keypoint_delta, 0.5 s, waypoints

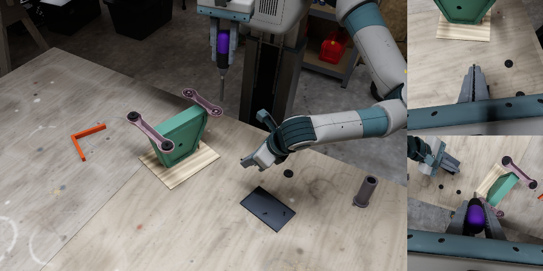R 54 531 838, 0 100 0, -94 0 35, 33. L 130 831 736, -37 84 38, 61 -9 79, 2. Base. Camera 976, 0 70 72, 100 0 0

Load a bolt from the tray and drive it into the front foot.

R461492466492500510507500489 L445452523431387561433384571 B500500500
